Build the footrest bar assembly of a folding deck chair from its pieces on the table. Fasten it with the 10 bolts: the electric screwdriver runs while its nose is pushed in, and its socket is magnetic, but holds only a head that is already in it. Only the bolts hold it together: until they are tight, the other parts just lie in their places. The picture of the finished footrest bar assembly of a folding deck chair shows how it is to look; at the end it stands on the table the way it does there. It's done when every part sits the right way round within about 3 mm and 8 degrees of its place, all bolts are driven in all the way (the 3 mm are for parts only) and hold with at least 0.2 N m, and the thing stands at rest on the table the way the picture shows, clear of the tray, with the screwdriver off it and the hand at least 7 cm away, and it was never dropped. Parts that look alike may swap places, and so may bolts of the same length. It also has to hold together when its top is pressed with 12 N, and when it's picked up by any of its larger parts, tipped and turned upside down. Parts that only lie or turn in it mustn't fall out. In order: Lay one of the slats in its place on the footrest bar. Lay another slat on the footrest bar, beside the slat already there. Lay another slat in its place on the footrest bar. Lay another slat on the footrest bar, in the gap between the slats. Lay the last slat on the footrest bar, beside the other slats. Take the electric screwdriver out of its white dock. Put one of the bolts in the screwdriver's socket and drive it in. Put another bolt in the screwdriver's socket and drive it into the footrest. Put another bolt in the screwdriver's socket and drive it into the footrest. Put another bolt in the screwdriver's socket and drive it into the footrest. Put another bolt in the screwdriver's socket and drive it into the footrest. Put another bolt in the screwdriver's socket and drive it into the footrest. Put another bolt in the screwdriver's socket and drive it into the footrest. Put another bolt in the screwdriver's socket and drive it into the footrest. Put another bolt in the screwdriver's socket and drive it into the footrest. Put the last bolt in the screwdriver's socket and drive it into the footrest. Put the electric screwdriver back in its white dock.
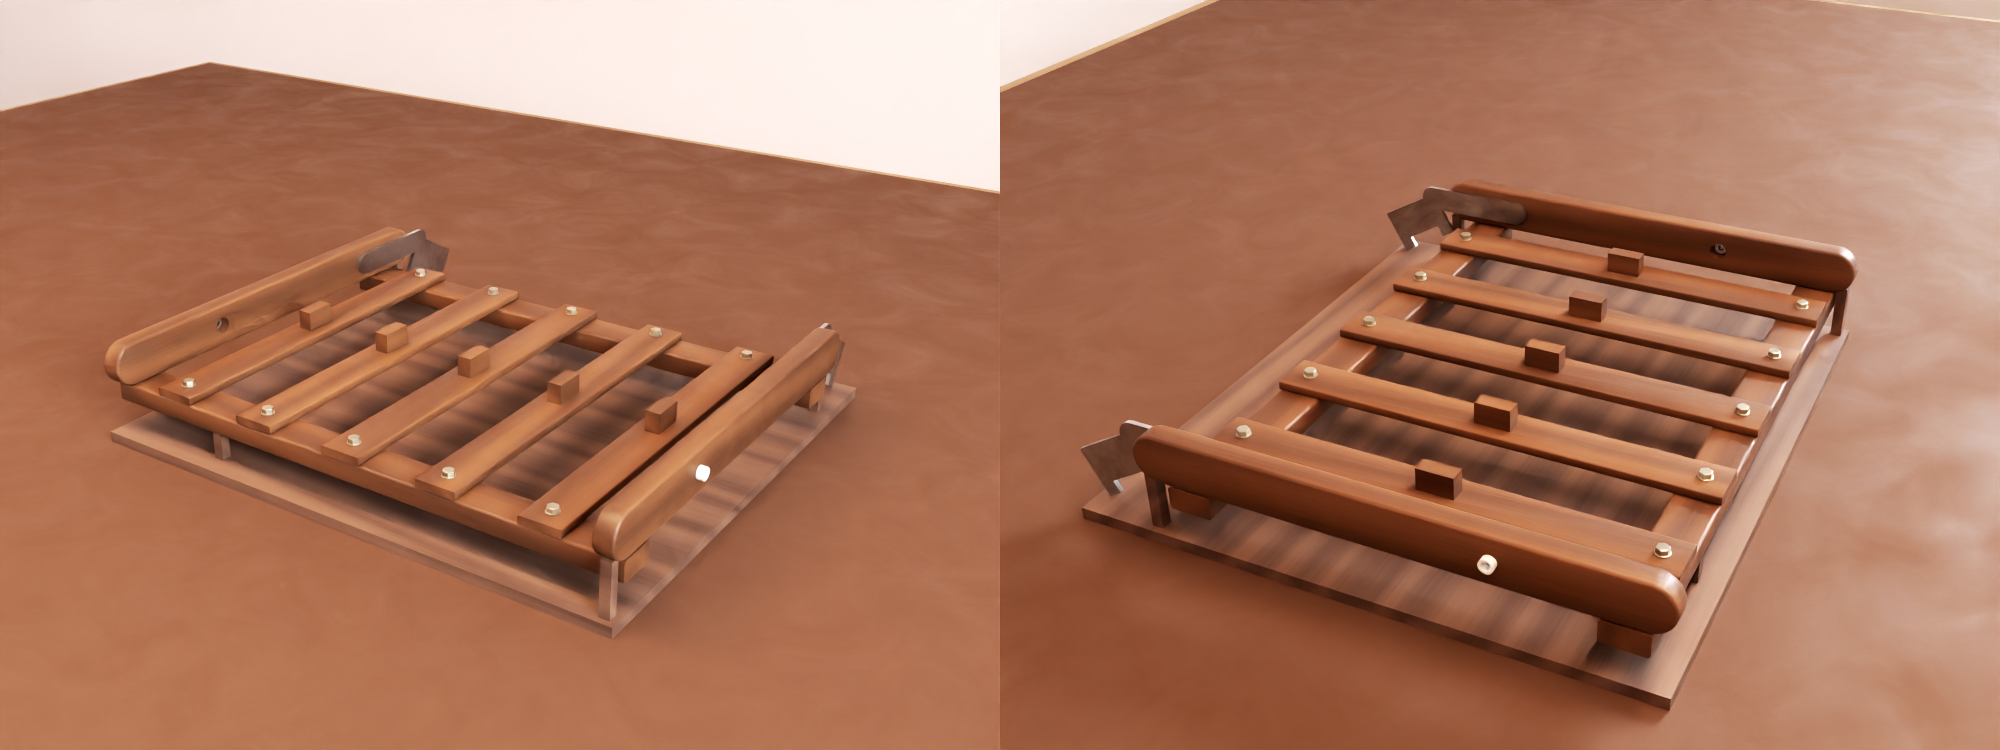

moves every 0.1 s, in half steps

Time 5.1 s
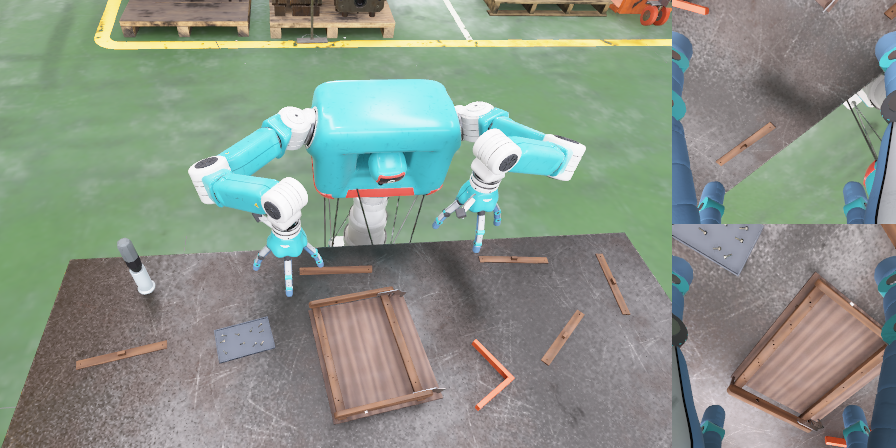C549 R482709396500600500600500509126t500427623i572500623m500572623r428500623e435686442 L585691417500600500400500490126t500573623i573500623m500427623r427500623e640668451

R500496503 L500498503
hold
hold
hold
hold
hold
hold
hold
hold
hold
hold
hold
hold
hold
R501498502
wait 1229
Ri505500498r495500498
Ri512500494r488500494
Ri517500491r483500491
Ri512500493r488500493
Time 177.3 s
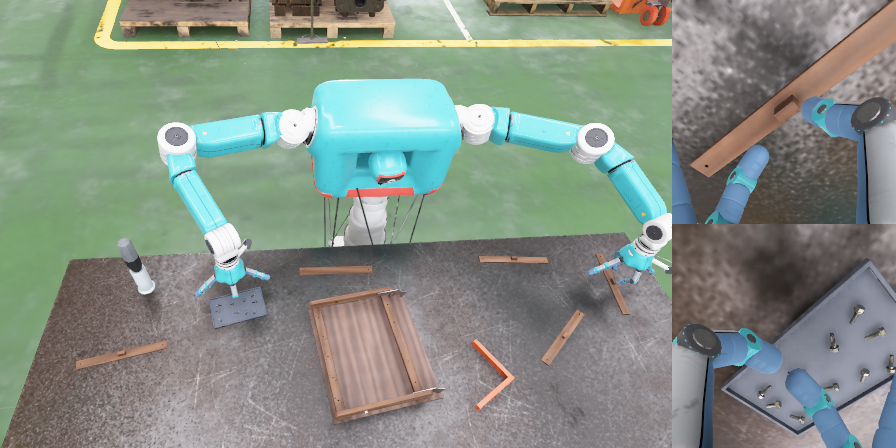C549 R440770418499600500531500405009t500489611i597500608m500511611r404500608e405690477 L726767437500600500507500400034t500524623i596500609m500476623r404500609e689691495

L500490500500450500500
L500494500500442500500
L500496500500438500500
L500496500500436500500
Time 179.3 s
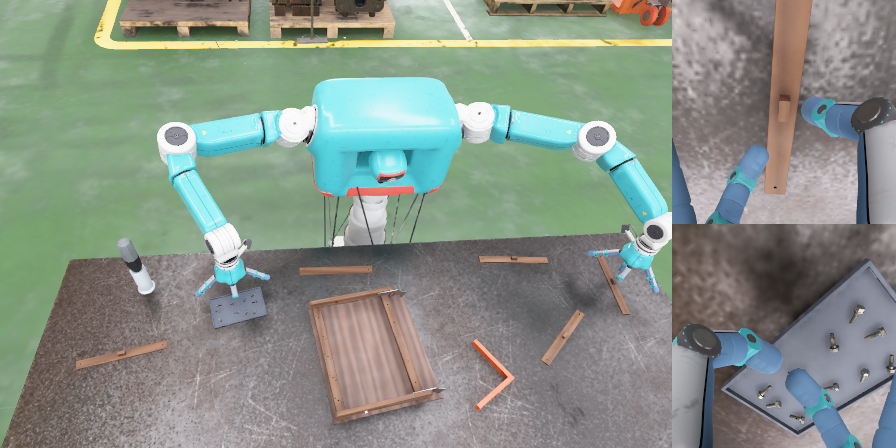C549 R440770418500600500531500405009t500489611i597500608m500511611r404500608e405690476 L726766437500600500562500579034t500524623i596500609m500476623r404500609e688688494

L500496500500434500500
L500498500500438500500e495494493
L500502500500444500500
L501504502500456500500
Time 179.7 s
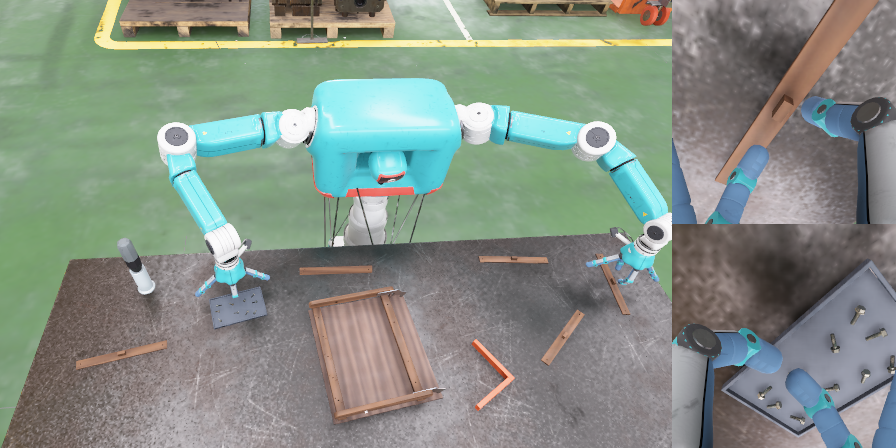C549 R440770418499600500531500405009t500489611i597500608m500511611r404500608e405690477 L726766437500600501519499598034t500524623i596500609m500476623r404500609e688687492

L502508503500468500500
L500508503500482500500
L498506501500492500500
L498502501
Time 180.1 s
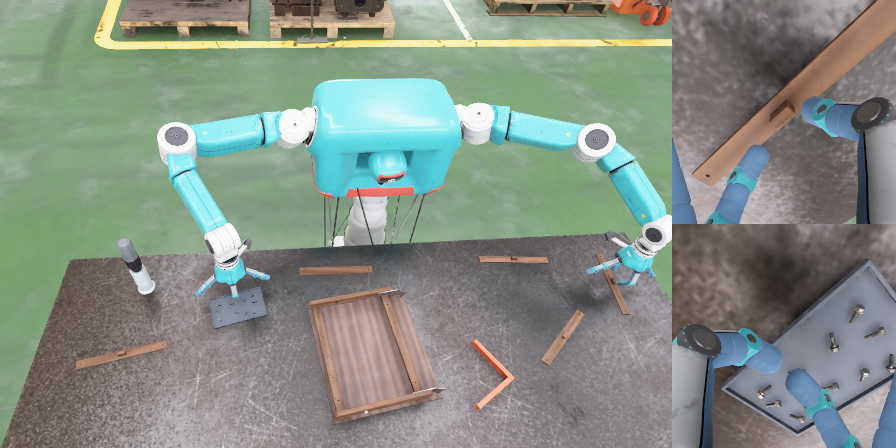C549 R440769418500600499531500405009t500489611i597500608m500511611r404500608e405690477 L726768437500600501503499600034t500524623i596500609m500476623r404500609e687688492

hold
hold
hold
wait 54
L501500502
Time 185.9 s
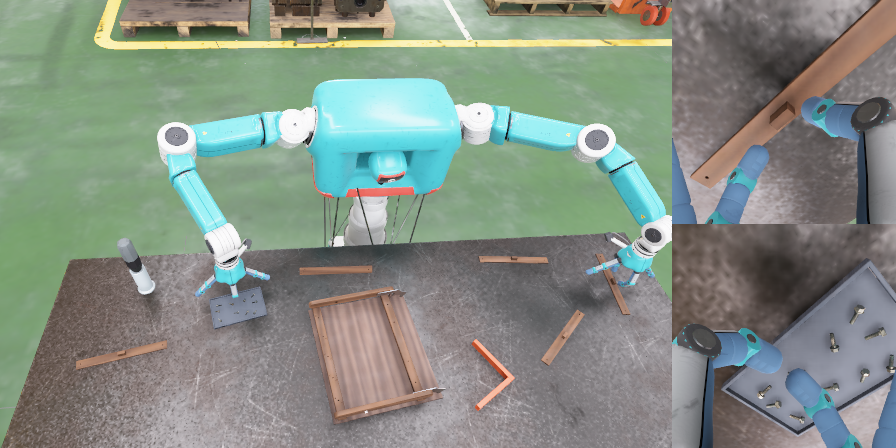C549 R440770418500600500531500405009t500489611i597500608m500511611r404500608e405690477 L726769437500600501503499600034t500524623i596500609m500476623r404500609e687688492

L500502500
L499506498
L500512497
L502514499
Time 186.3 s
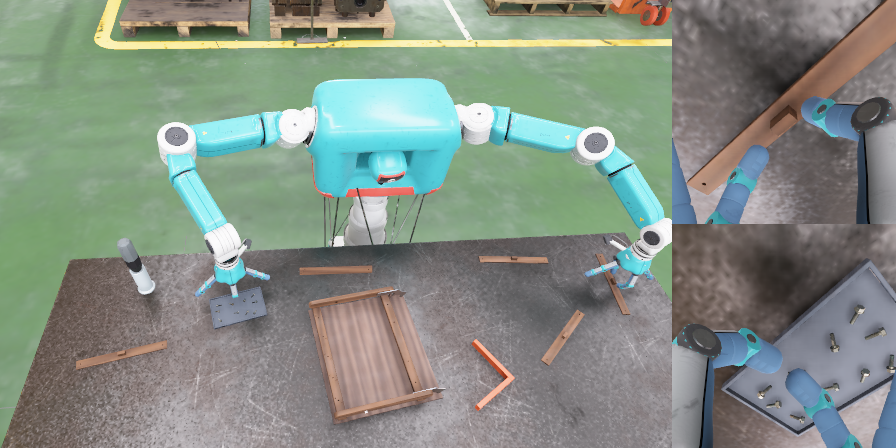C549 R440770418500600500531500405009t500489611i597500608m500511611r404500608e405690477 L726771436500600501503499600034t500524623i596500609m500476623r404500609e687690491

L500514500498500501500
L500508503
L500502503
L500500503
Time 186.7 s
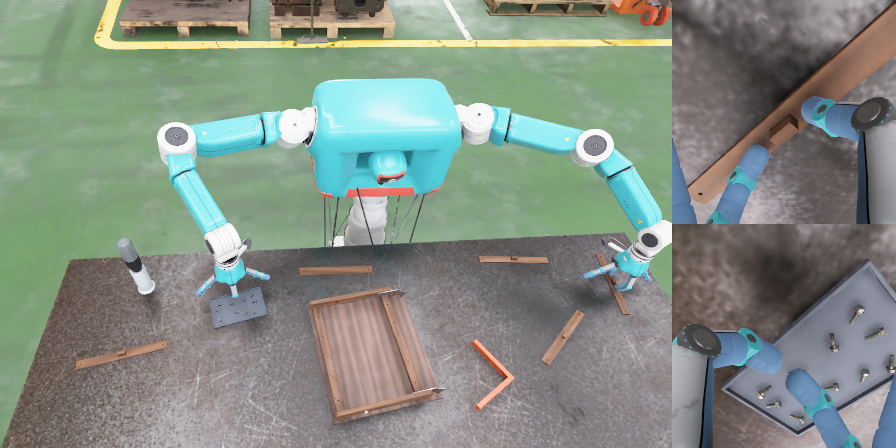C549 R440770418500600500531500405009t500489611i597500608m500511611r404500608e405690477 L726774436499600500503500600034t500524623i596500609m500476623r404500609e687691490

hold
hold
Lt500496500m500504500
Lt500495500m500505500
Lt500495500
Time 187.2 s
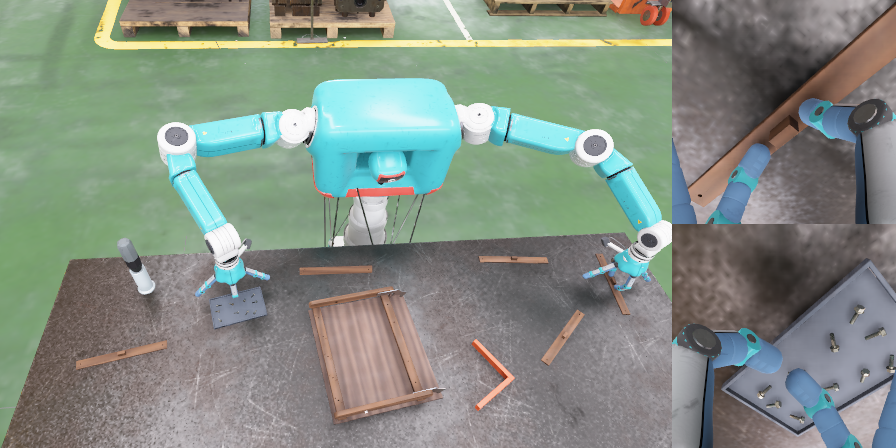C549 R440770418500600500531500405009t500489611i597500608m500511611r404500608e405690477 L726774436499600500503500600029t500521623i596500609m500479623r404500609e687692490

Lt500495500m500505500
Lt500495500m500505500
Lt500495500m500505500
Lt500495500m500505500
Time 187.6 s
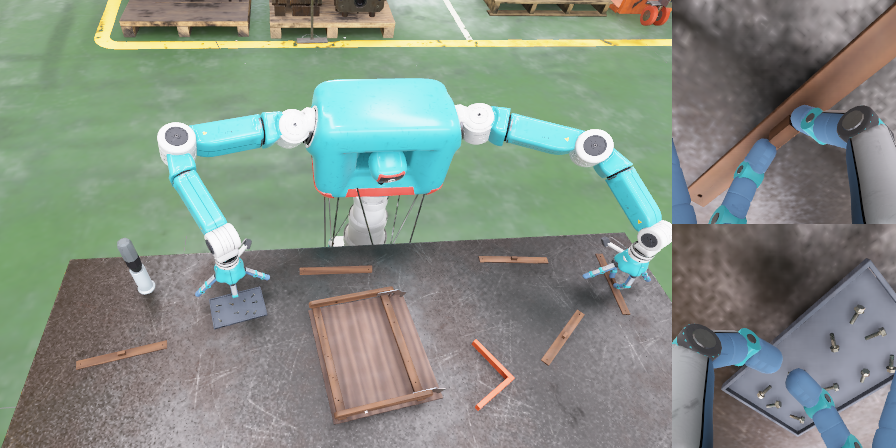C549 R440770418500600500531500405009t500489611i597500608m500511611r404500608e405690477 L726774436499600500503500600018t500515623i596500609m500484623r404500609e687692490

Lt500495500m500505500
Lt500498498m500504498
Lt500493496i499500501m500511494r501500501
Lt500488493i496500503m500518489r504500503
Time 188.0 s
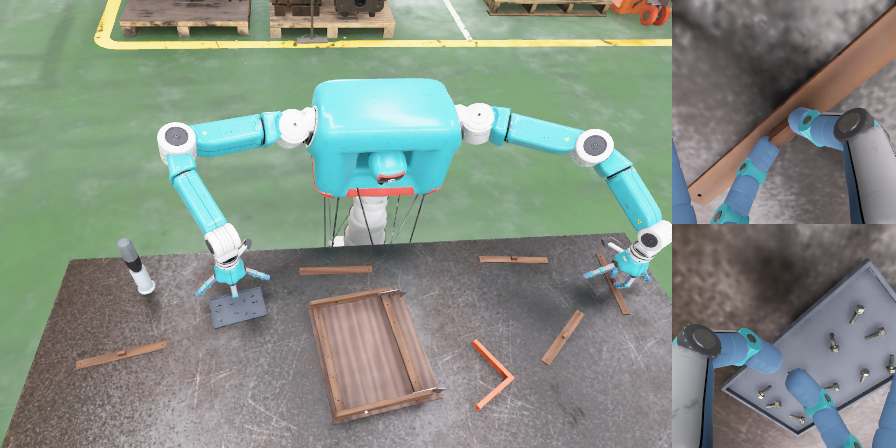C549 R440770418499600500531500405009t500489611i597500608m500511611r404500608e405690477 L726774436499600500503500600014t500513623i595500610m500486623r405500610e687692491

Lt500486492i494500505m500519488r506500505
Li494500505m500519489r506500505
Li495500504r505500504
Li495500504r505500504
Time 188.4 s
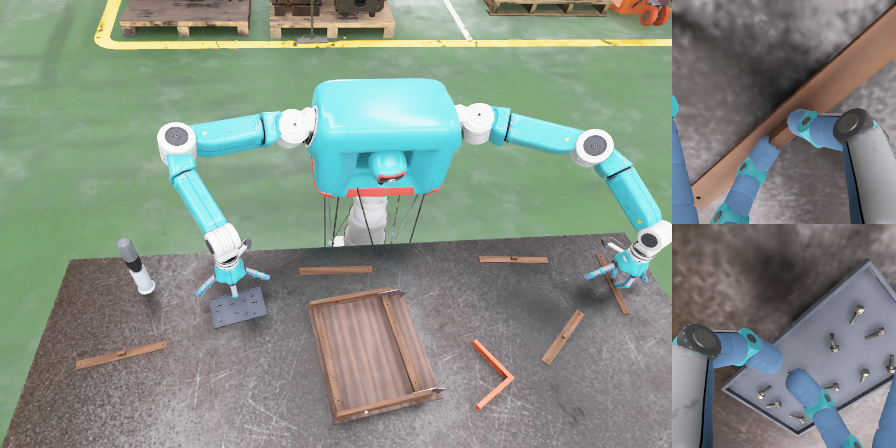C549 R440770418500600500531500405009t500489611i597500608m500511611r404500608e405690477 L726774436499600500503500600012t500512623i589500615m500487622r411500615e687692490

Li496500503r504500503
Li497500502r503500502
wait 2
Li499500501r501500501
Li498500501
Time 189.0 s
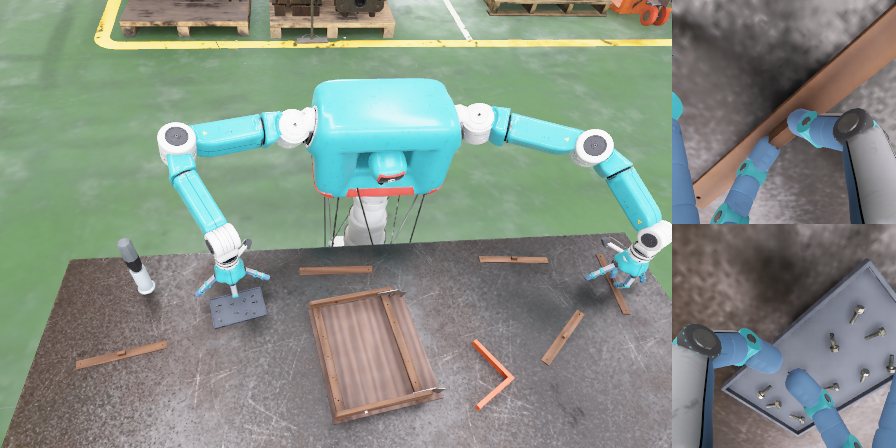C549 R440770418500600500531500405009t500489611i597500608m500511611r404500608e405690477 L726774436499600500503500600012t500512623i585500618m500487622r415500618e687692490

Li499500501
hold
Li502500498r499500500
hold
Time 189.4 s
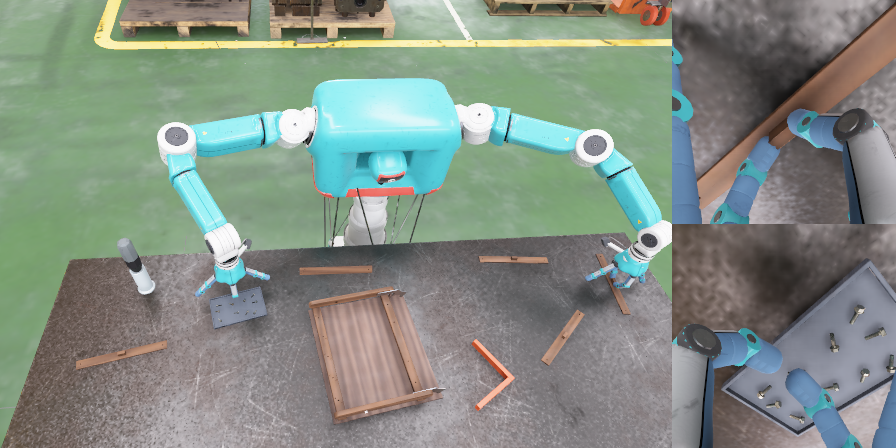C549 R440770418500600500531500405009t500489611i597500608m500511611r404500608e405690477 L726774436499600500503500600012t500512623i582500619m500487622r417500619e687692490

hold
Lm500518490r501500500
Lr502500501
Lr503500502
Lr504500502
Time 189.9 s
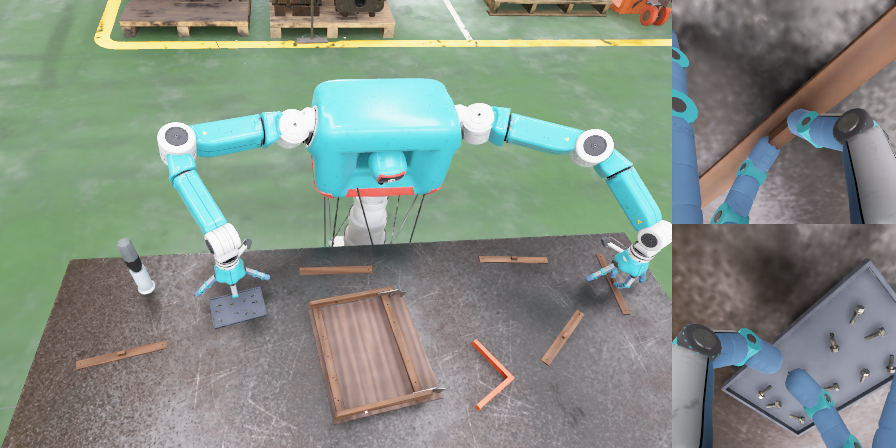C549 R440770418500600500531500405009t500489611i597500608m500511611r404500608e405690477 L726774436499600500503500600013t500512623i580500620m500487623r418500619e687692490

Lr503500501
Lr501500500
Lr502500501
Lr504500502
hold
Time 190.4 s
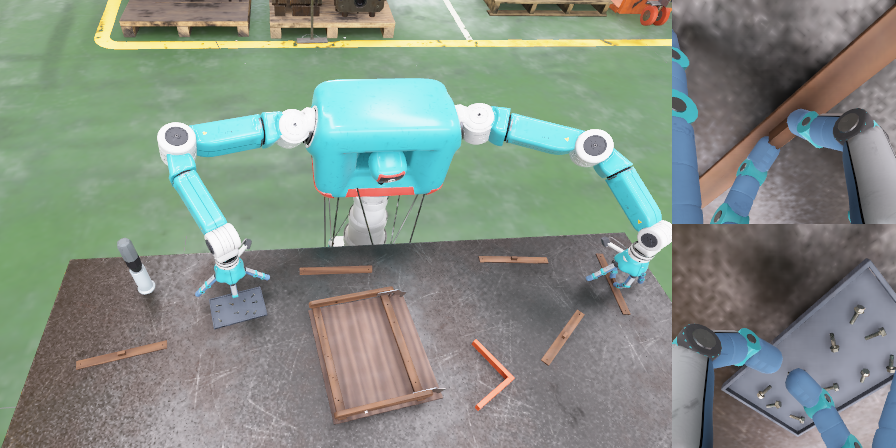C549 R440770418500600500531500405009t500489611i597500608m500511611r404500608e405690477 L726774436499600500503500600013t500512623i580500620m500487623r422500621e687692490

Lr502500501
Lr501500500
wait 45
Lm500519489
hold
hold
hold
hold
hold
hold
hold
hold
hold
hold
hold
hold
hold
hold
hold
hold
hold
hold
hold
hold
hold
hold
hold
hold
hold
hold
hold
hold
hold
hold
hold
R498490501 L498492501
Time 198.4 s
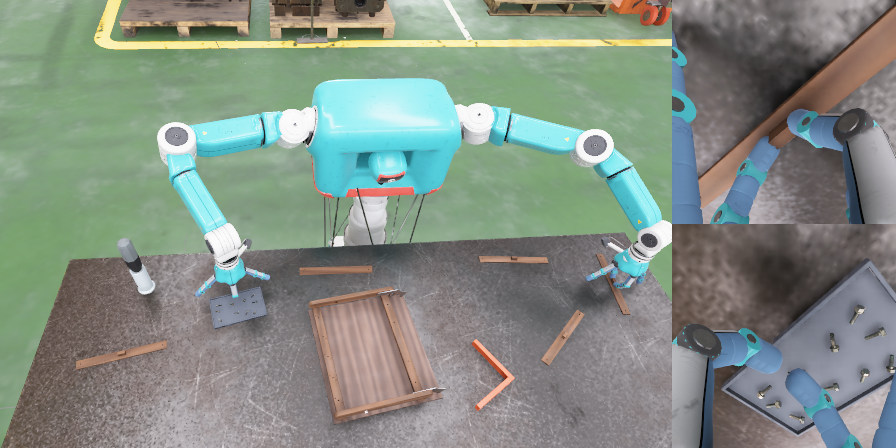C549 R440770418500600500531500405009t500489611i597500608m500511611r404500608e405690477 L726774436499600500503500600012t500512623i581500620m500487623r425500622e687692490

R498482501 L498484501
R501468502 L493474500500506500500
R506456501 L481468497500514500500
R514440495500498500500 L465462492500526500500
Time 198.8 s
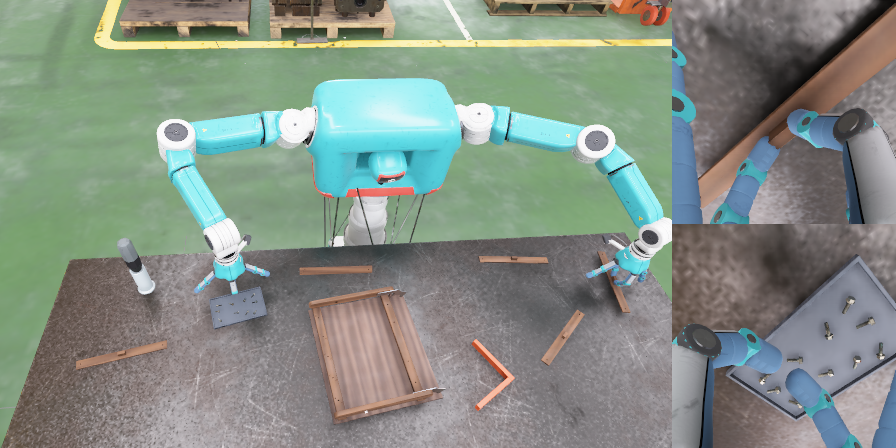C549 R440764418500600499531500405009t500489611i597500608m500511611r404500608e404688478 L724770436500600500508500600012t500512623i581500620m500487623r425500622e688688492

R526426492 L452458487500540500500
R535414490500498500500 L440460484500554500500
R539408490500496500500 L431464482500564500500
R541406489 L426466481500568500500
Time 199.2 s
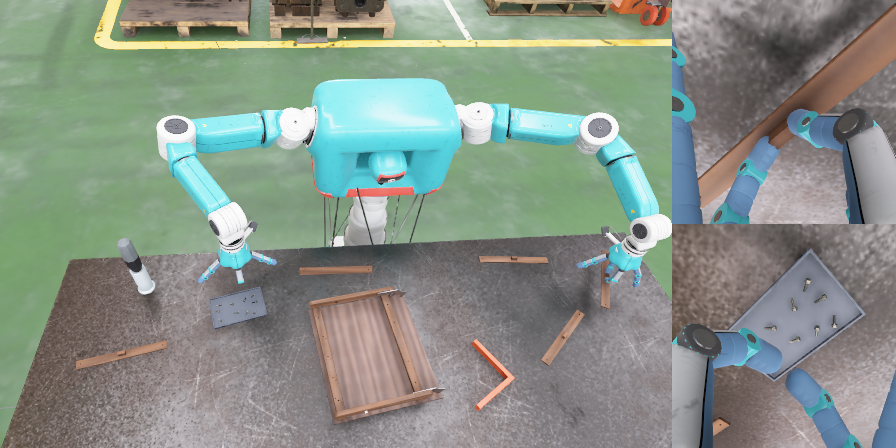C549 R447746416499600499533500406009t500489611i597500608m500511611r404500608e406684475 L712762432500600500545500589012t500512623i581500620m500487623r425500622e688682496

R542406487500498500500 L423468481500570500500
R545408488500496500500 L422470479500570500500
R550410487500496500500e525480463 L420472476500568500500
R555416488500496500500 L417472475500568500500e489484484
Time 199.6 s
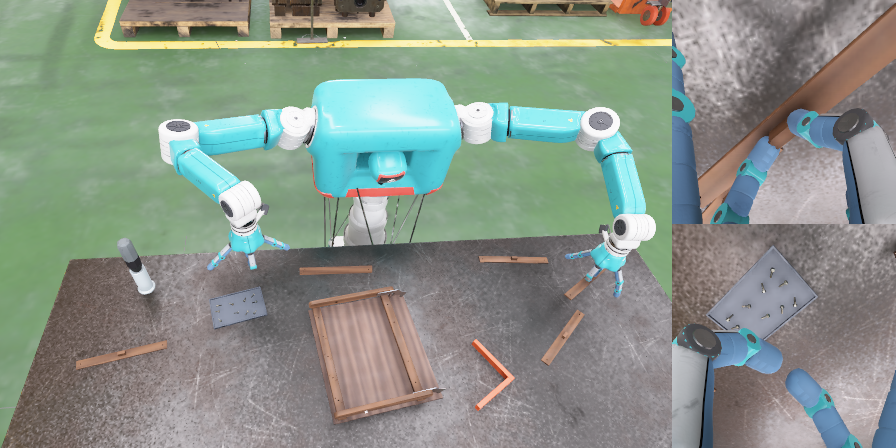C549 R457727413500600499535499406009t500489611i597500608m500511611r404500608e410681468 L694756427501600500584499554012t500512623i582500620m500487623r425500622e687679495

R559424490500494500500 L417472475500570500500
R555438488 L416472478500568500500
R550450487500496500500 L417478482500568500500
R536464489 L419480481500568500500
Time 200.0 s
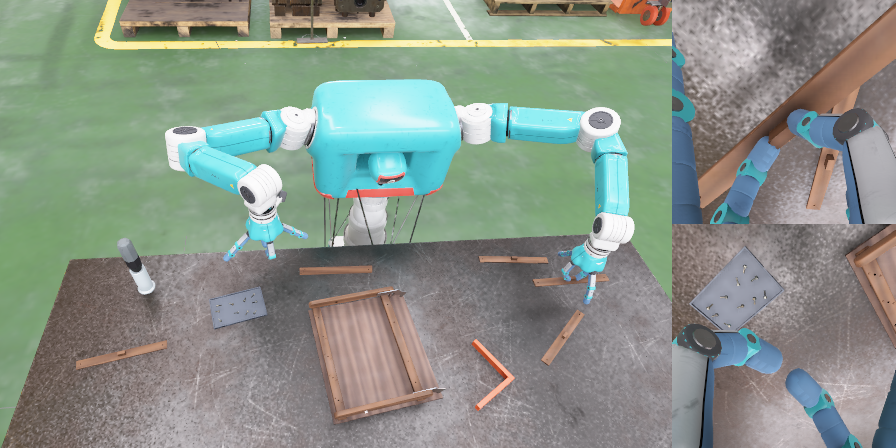C549 R469713411499600499539500408009t500489611i597500608m500511611r404500608e418678459 L676751421501600500600499504012t500512623i582500620m500487623r425500622e685677491

R523478494 L420480480500568500500
R510488498 L420480480500570500500
L421484477500570500500
L421486482500568500500e474492460
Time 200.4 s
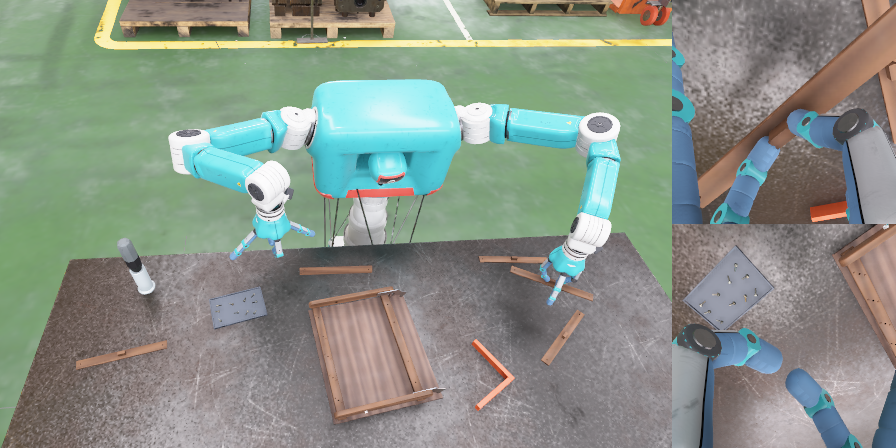C549 R473710410500600499539500408009t500489611i597500608m500511611r404500608e421677456 L659748416501600499588499453012t500512623i582500620m500487623r425500622e681676483

L421484485500568500500
L421484485500568500500
L421484482500568500500
L420488480499570498500
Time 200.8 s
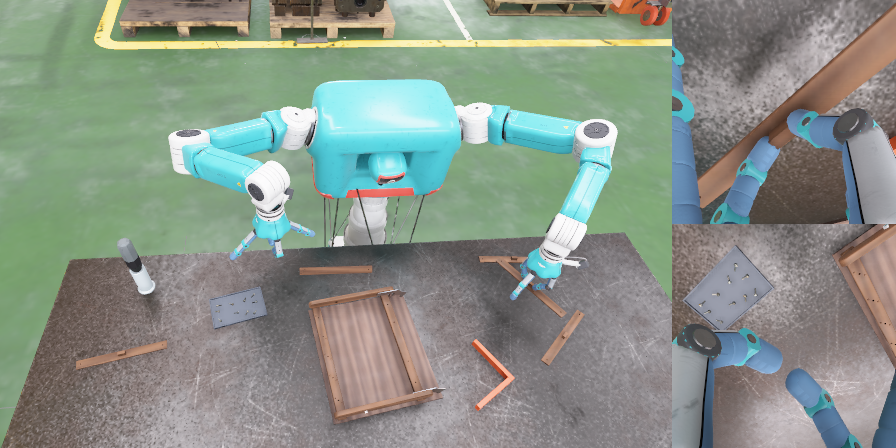C549 R473710410500600499539499408009t500489611i597500608m500511611r404500608e421677456 L641745412501600499553499415012t500512623i582500619m500487623r425500622e675675474

L420492480500570497500
L420494480502568499500
L420494480500568500500
L422496479500568500500
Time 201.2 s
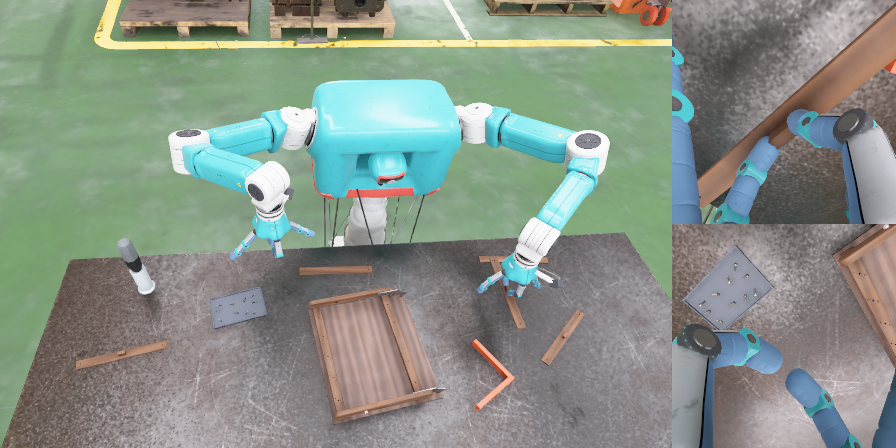C549 R473711409500600499539499408009t500489611i597500608m500511611r404500608e421677456 L623745407502600499502499400012t500512623i582500619m500487623r425500622e666677464

L420496476500570500500e445504456
L420500476499570498500
L422502479499568498500
L430500483500560500500
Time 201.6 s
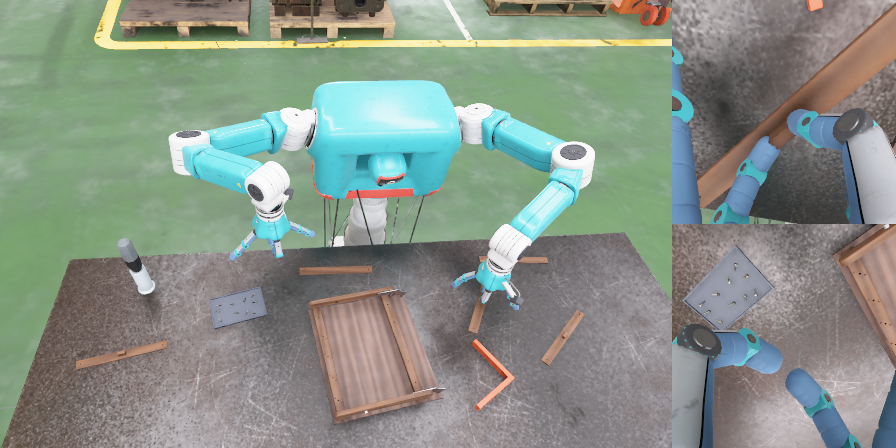C549 R472711409500600499539500408009t500489611i597500608m500511611r404500608e421677456 L606745401502600498452499413012t500512623i582500619m500487623r425500622e653678455

L442500487500550500500
R500498503 L459500490500536500500
L474500494500522500500
L489498498500510500500
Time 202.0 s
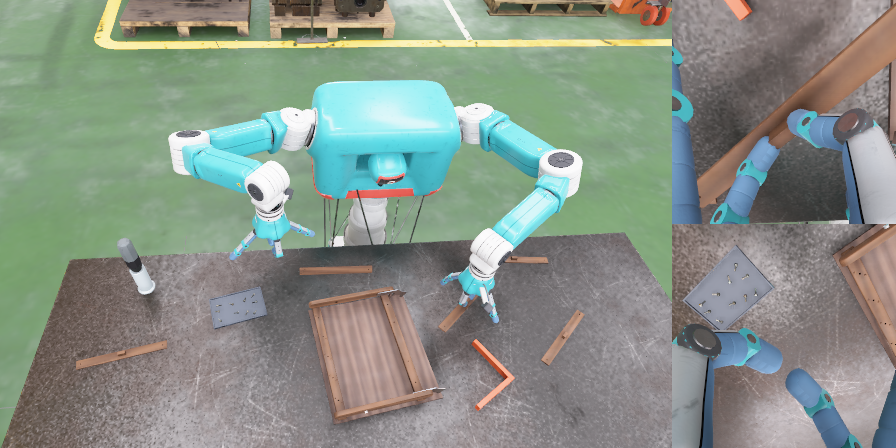C549 R472710410500600499539499408009t500489611i597500608m500511611r404500608e421677456 L596746398502600498429500430012t500512623i582500619m500487623r425500622e646680450

hold
hold
hold
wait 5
B499500499
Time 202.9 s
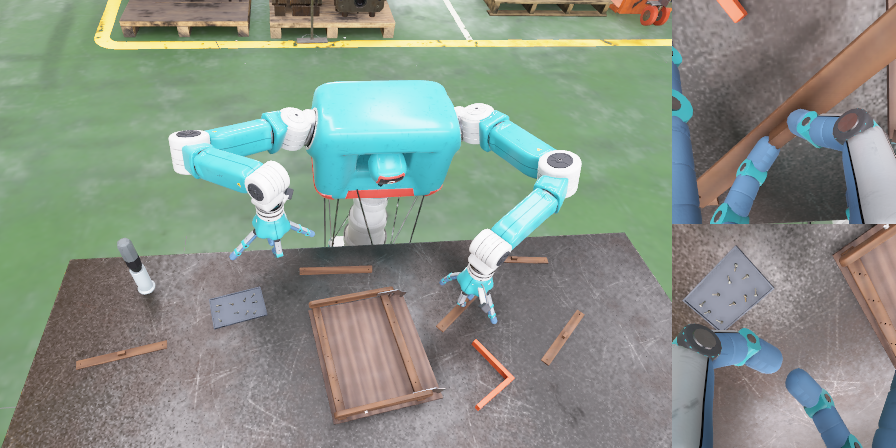C549 R472711410500600499539500408009t500489611i597500608m500511611r404500608e421677456 L596746398502600498428500431012t500512623i583500619m500487623r425500622e646680450

R496498505 L494498499499502498500 B490500492
R483496514500502500500 L481498497499506498500 B476500479
R466492531499508498500 L462492498500508500500 B462501467
R456494535499510498500 L451490496498510501500 B452500457
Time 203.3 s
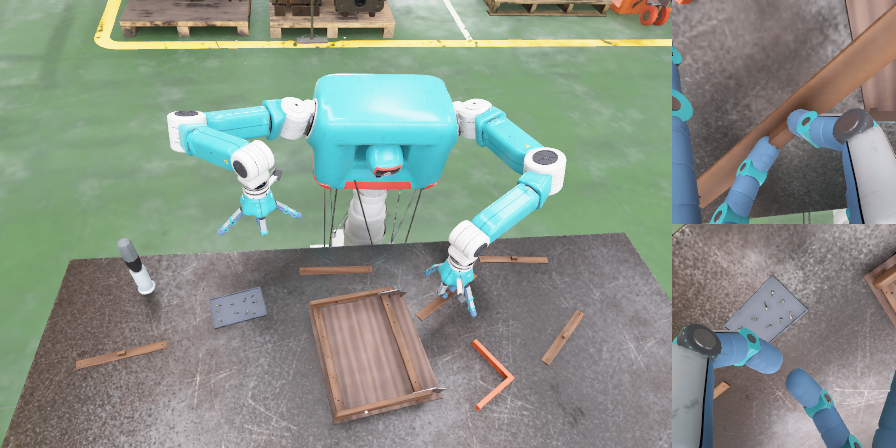C549 R461710431500600499530499405009t500489611i597500608m500511611r404500608e415677476 L582746407502600498421500439012t500512623i583500619m500487623r425500622e638681454

R460498530500508500500 L451496493498510501500 B448500451
R470498523500508500500 L461498493500506500500 B448499447
R479498515 L472498495500504500500 B454498450
R492496503 L492498499 B465497454
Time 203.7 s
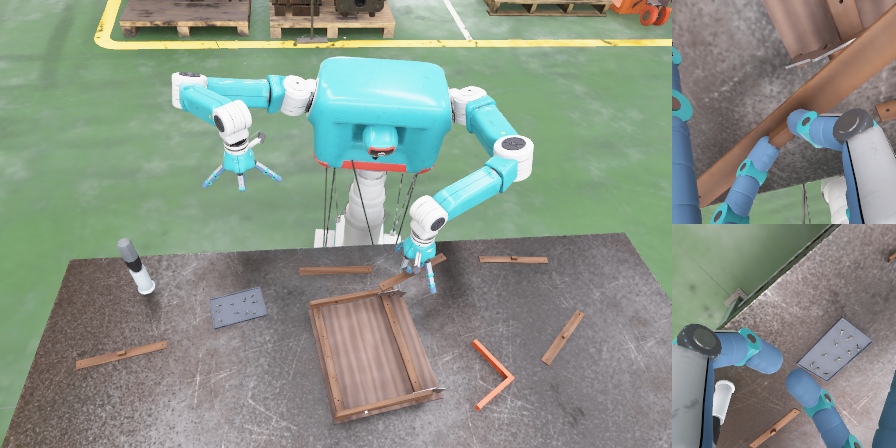C549 R446710465500600499516499401009t500489611i597500608m500511611r404500608e407677518 L563745424501600497413500451012t500512623i583500619m500487623r425500622e622682465

R506498491501498502500 L509500499500498500500 B480496462
R513500481501496502500 L522500497500496500500 B495495467
R515500480500496500500e508496480 L522500497500496500500 B507495468
L513500498 B516494464
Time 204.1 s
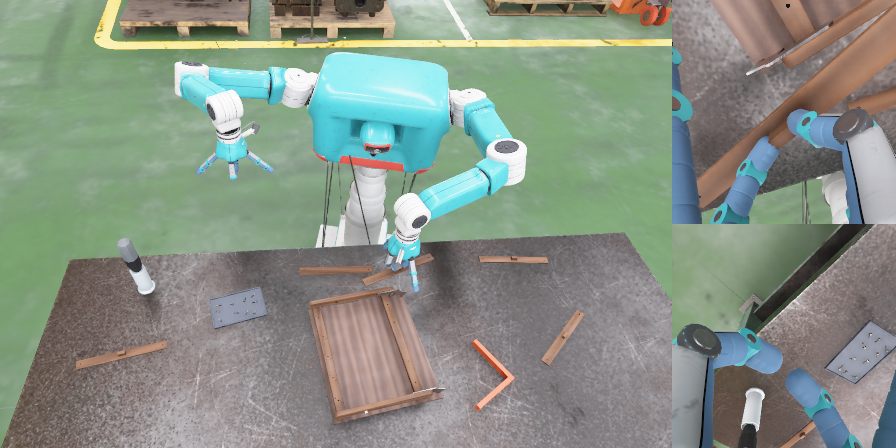C549 R439710474499600499507499400009t500489611i597500608m500511611r404500608e405677533 L552746423501600497409500459012t500512623i583500619m500487623r425500622e616682461

R500496503500500500500 L498496501 B524493459
R490500507 L487498502502502499500 B530491460
R492498503 L487498499 B532490459
R495496506500502500500 L492498503 B531489460
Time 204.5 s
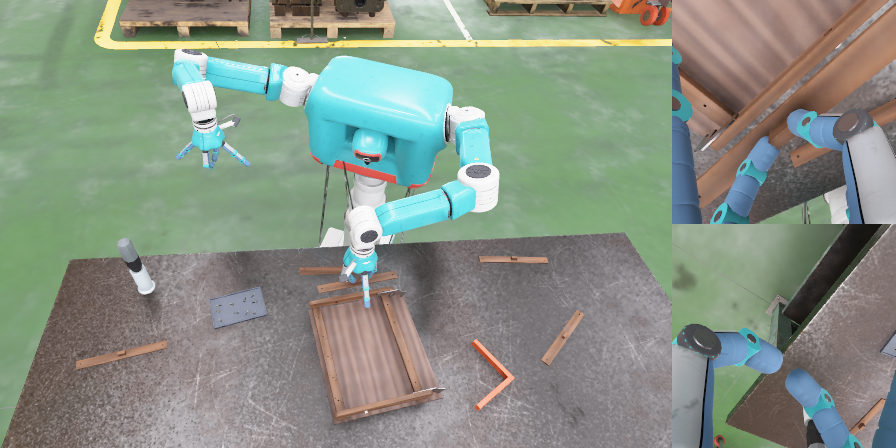C549 R422711484499600500488500401009t500489611i597500608m500511611r404500608e401676549 L522746412501600498403500478012t500512623i583500619m500487623r425500622e593682438

R497494502500500500500 L501496504 B528487469
R502496486500496500500 L514496500498496501500 B523485482
R511496468500492500500 L533496494498490501500 B516484497
R518496456500488500500 L548496496500488500500
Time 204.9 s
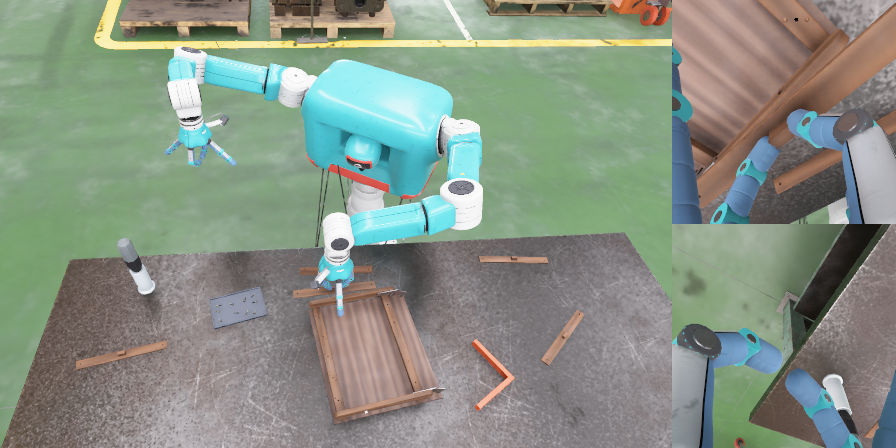C549 R415711483500600500483500401009t500489611i597500608m500511611r404500608e399677554 L512746406501600497402500482012t500512623i583500619m500487623r425500622e581681424

R521494456498488501500 L551494496500488500500
R514496475 L532496497
R498498504500500500500 L498496504500500500500
R491498516500502500500 L485496506500504500500
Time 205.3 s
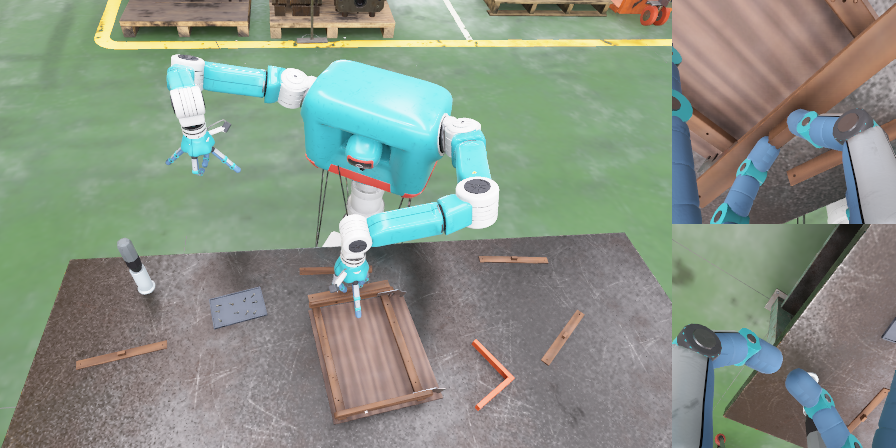C549 R418710477500600500489500401009t500489611i597500608m500511611r404500608e399677543 L519746406501600497403500476012t500512623i583500619m500487623r425500622e589680424

R496498512500502500500 L490496502
R502498506500502500500
hold
hold
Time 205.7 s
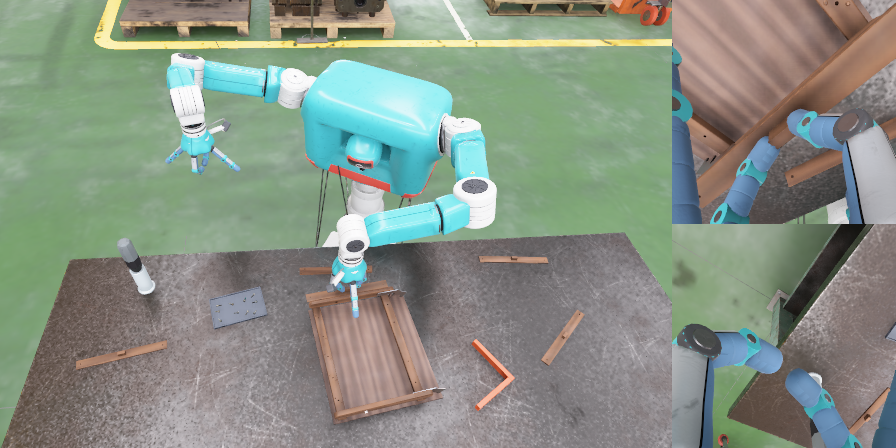C549 R418711478500600500488500401009t500489611i597500608m500511611r404500608e399677545 L518746406501600497403500477012t500512623i583500619m500487623r425500622e588681424

hold
B500500500
hold
hold
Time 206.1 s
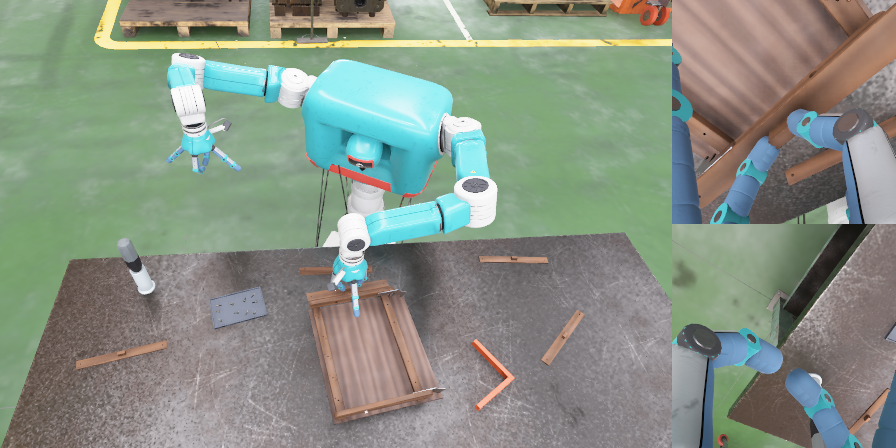C549 R418710478499600500488500401009t500489611i597500608m500511611r404500608e399677545 L519746406501600497403500477012t500512623i583500619m500487623r425500622e588681425

hold
R500498500 L499498498
hold
R501496504
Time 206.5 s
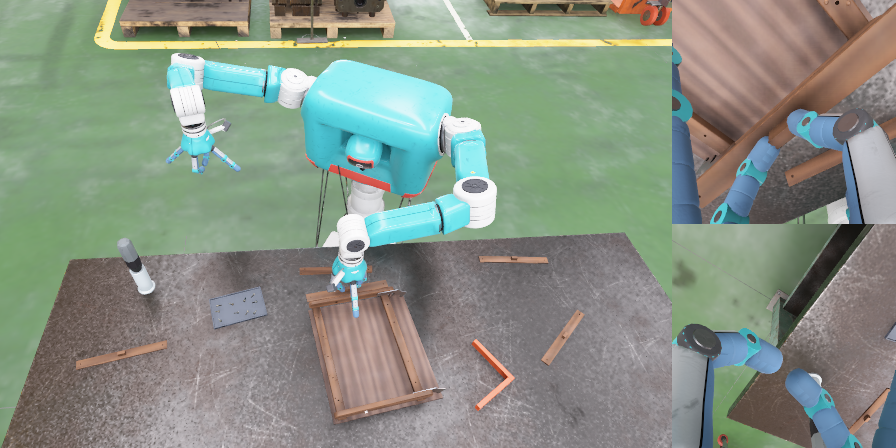C549 R418710478499600500488500401009t500489611i597500608m500511611r404500608e399677545 L519746406501600497403500477012t500512623i583500619m500487623r425500622e588681424

hold
hold
hold
hold
